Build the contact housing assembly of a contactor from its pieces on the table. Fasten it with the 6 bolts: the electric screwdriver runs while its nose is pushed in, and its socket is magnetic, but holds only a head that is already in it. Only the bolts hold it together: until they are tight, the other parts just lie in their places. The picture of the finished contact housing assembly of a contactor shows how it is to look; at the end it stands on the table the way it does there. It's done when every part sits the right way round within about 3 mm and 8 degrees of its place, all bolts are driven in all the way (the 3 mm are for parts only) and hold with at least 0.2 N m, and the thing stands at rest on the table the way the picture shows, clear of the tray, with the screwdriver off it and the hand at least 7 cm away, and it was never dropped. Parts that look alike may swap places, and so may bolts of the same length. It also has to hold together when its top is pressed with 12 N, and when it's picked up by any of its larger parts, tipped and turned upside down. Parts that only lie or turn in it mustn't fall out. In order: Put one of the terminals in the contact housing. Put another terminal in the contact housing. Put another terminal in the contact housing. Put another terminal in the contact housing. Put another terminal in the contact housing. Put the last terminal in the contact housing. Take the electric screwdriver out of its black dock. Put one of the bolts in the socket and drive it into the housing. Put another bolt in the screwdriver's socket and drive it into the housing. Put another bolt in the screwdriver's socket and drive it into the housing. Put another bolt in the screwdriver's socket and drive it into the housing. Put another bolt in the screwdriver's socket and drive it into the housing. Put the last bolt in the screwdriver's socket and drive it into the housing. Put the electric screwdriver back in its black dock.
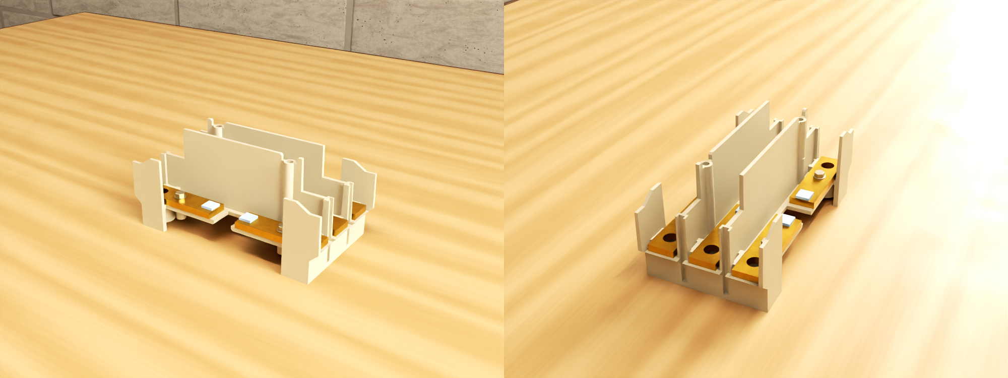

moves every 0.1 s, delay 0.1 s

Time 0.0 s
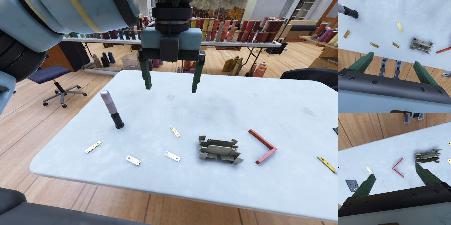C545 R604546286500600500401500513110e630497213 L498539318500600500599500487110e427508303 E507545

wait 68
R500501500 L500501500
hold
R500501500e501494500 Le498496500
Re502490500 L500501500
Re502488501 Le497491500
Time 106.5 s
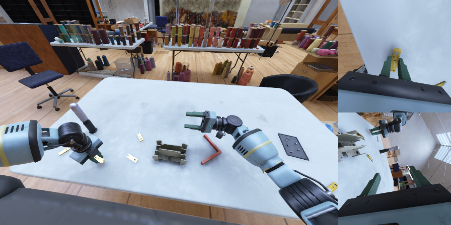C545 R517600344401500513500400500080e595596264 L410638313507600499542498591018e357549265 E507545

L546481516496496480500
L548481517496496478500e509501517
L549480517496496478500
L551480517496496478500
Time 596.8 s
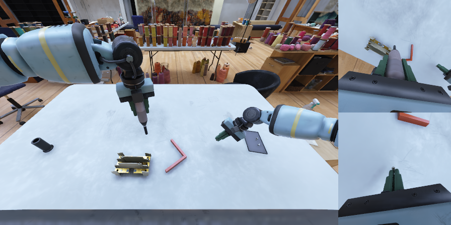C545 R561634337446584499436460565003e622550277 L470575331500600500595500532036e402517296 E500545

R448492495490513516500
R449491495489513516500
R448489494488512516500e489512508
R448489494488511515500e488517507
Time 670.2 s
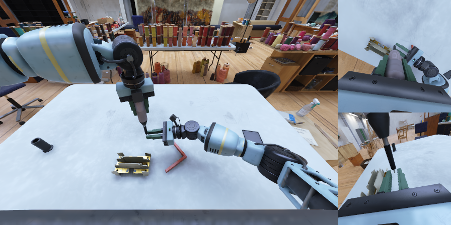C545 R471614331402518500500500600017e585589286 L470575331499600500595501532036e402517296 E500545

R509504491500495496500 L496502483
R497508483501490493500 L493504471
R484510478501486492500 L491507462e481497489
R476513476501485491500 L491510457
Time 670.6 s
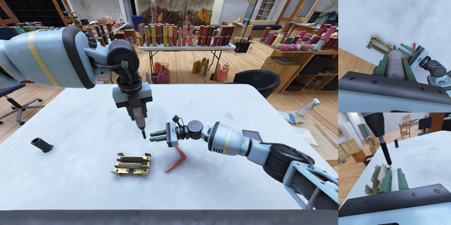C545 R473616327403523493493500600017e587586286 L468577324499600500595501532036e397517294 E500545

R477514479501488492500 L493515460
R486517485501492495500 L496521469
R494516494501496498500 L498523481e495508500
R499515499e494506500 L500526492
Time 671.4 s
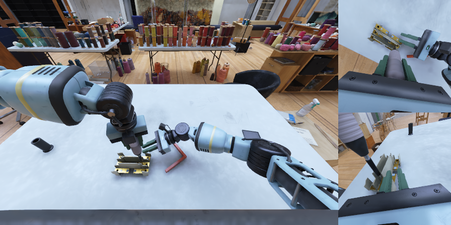C545 R465628318409534476474500597017e575587290 L465596306499600500595501532036e392523292 E500545

R500502500 L500507501
L500504500
hold
hold
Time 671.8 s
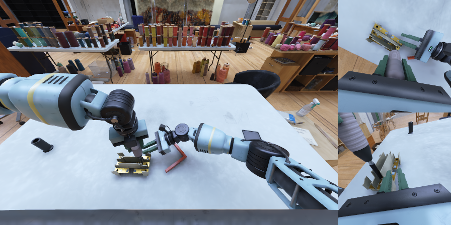C545 R465629319409534476474500597017e575587290 L465600306499600500595501532036e392526293 E500545

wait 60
L500499500
L500500500
L500501500
L499502500
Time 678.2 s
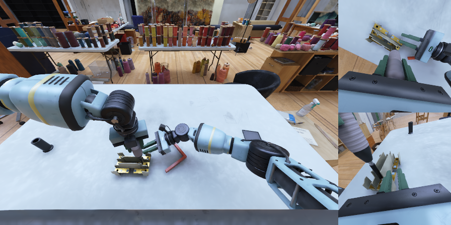C545 R465629319409534476474500597017e575587290 L465600306499600500595501532036e392526293 E500545

L499502500
L500501499
L501501499
hold
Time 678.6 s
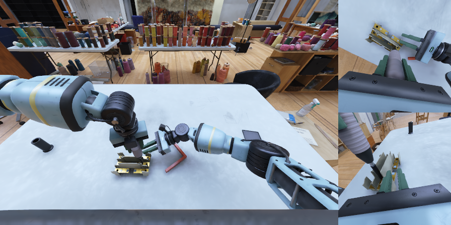C545 R465629319409534476474500597017e575587290 L465601306499600501595501532036e392527293 E500545

hold
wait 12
L500501499
hold
L501501498
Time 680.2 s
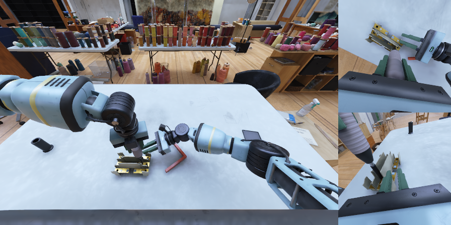C545 R465629319409534476474500597017e575587290 L465601306499600501595501532036e392527293 E500545

hold
L501500499
hold
L500499500
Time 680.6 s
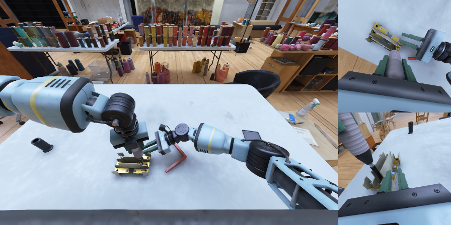C545 R465629319409534476474500597017e575587290 L465602305499600501595501532036e392527293 E500545

hold
L500499500
hold
hold
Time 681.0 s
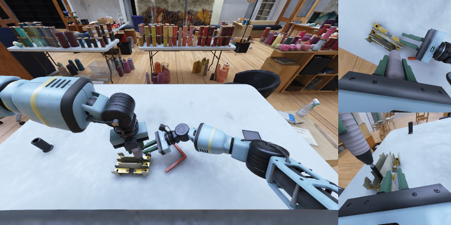C545 R465629319409534476474500597017e575587290 L465602305499600501595501532036e392527293 E500545

hold
hold
hold
hold
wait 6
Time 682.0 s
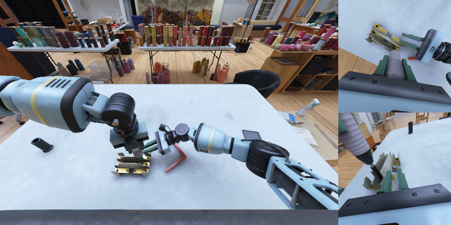C545 R465629319409534476474500597017e575587290 L465602306499600501595501532036e392527293 E500545

L500500500
R500501500 L500502500
R500502500 L500504500
L500505500
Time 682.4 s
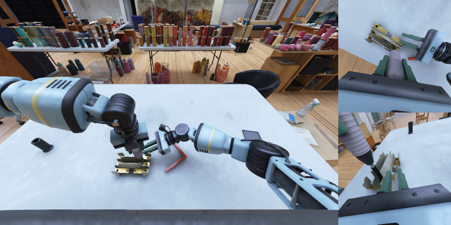C545 R465629319409534476474500597017e575587290 L465602306499600500595501532036e392527293 E500545

L499505499
L500505499
L500505500
hold
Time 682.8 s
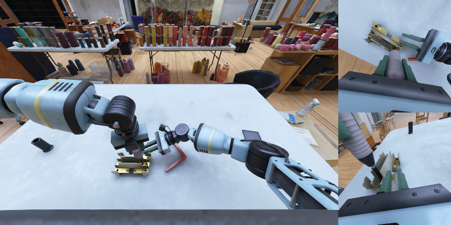C545 R465630319409534476474500597017e575588290 L465604306499600501595501532036e392528294 E500545

L500504500
L500504499
hold
L500504499
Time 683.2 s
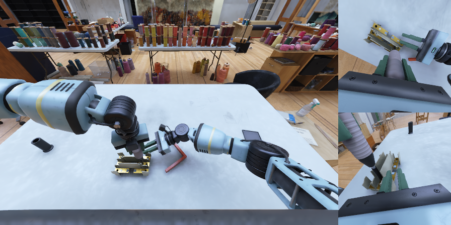C545 R465629319409534476474500597017e575588290 L465604306499600501595501532036e392529294 E500545

L499504499499500499500
L499505500
hold
L500505499
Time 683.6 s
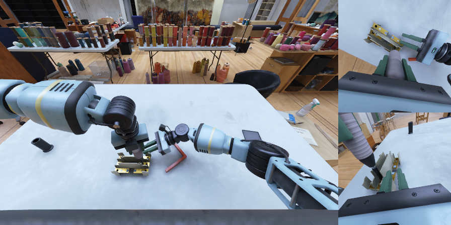C545 R465629319409534476474500597016e575588290 L465605306500600500595500532036e392529294 E500545

hold
hold
L500504499
hold
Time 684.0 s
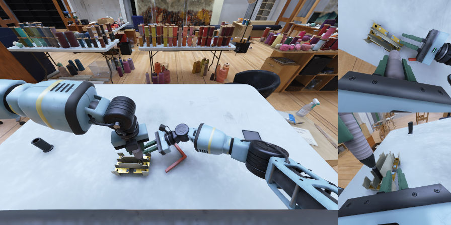C545 R465629319409534476474500597017e575588290 L465605306499600501595500532036e392529294 E500545

L500504499
hold
L500504499
L500505499
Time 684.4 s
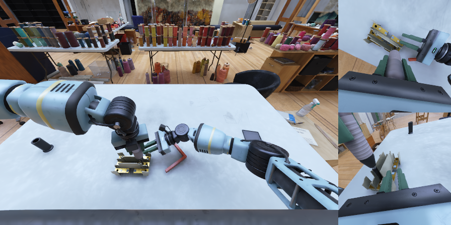C545 R465629319409534476474500597017e575588290 L465605306499600501595500532036e392529294 E500545

hold
hold
hold
L499505499
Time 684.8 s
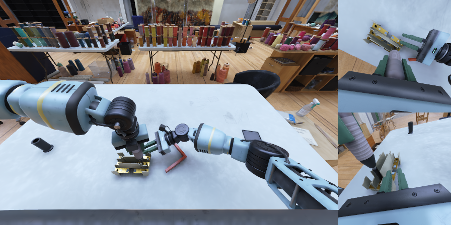C545 R465629319409534476474500597017e575588290 L465605306499600501595500532036e392529294 E500545

hold
hold
hold
hold
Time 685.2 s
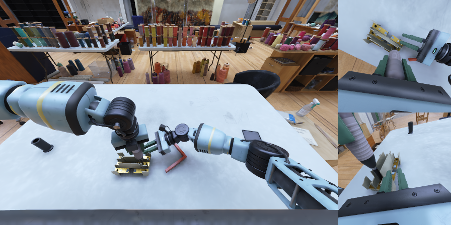C545 R465629319409534476474500597017e575588290 L465605306500600501595500532036e392529294 E500545

hold
hold
hold
hold
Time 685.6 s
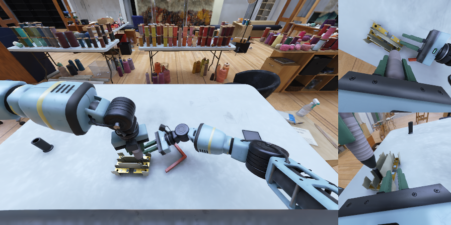C545 R465629319409534476474500597017e575588290 L465605306500600500595500532036e392529294 E500545

hold
hold
hold
hold
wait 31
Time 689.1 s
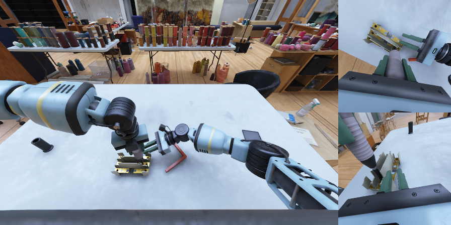C545 R465629319409534476474500597017e575587290 L465605306500600501595500532036e392529294 E500545

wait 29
L500503499
R501502500 L500502499
R501503500 L500500499
L500497499
